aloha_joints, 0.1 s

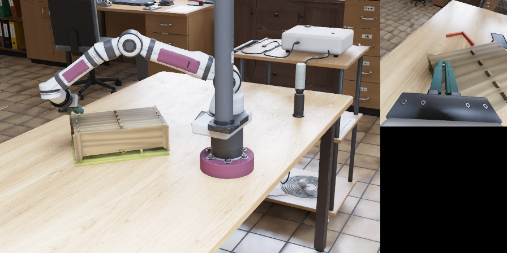R joints -30 62 63 -84 94 -85, 522 77 895, 28 -78 -56, -94 -35 2, 6. Camera -715 1460 1517, 47 -81 -35, -87 -49 -2
[-0.531, 1.081, 1.095, -1.470, 1.648, -1.490, 0.08]

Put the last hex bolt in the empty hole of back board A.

[-0.504, 1.125, 1.018, -1.478, 1.642, -1.528, 0.00]
